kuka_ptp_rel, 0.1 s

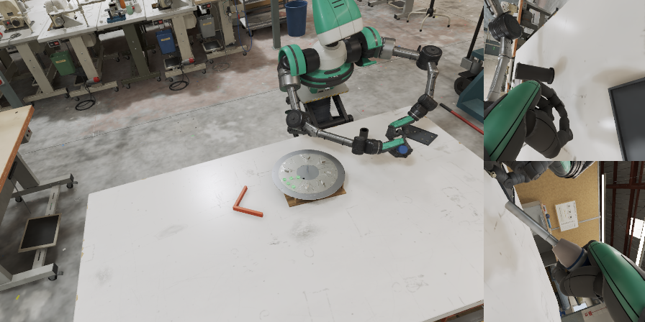R joints 65 13 -44 62 109 -39 -108, 706 71 74, 63 52 -58, -18 82 54, 0, tips 35 64 103, 20 37 69, 5 35 69, -9 31 65, -21 30 63. L joints 90 56 -88 96 121 -56 -108, 536 125 14, 40 -26 -88, 56 83 1, 0, tips 18 -39 106, 19 -52 107, 7 -45 63, -11 -43 56, -22 -42 51. Torso joints 150. Base. Camera 1561 -770 1064, -75 12 -66, 26 96 -13

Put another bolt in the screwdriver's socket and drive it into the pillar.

R: PTP_REL {A1 -0.83, A2 -0.22, A3 -0.24, A4 0.75, A5 -0.36, A6 0.58, A7 0.08}
L: PTP_REL {A1 -0.45, A2 0.37, A3 -0.13, A4 1.18, A5 -1.08, A6 2.70, A7 1.66}
L: SET_thumb({thumb_x -0.5, thumb_y 1.0, thumb_z 0.6})
L: SET_index({index_x 0.2, index_y 1.2, index_z 0.0})
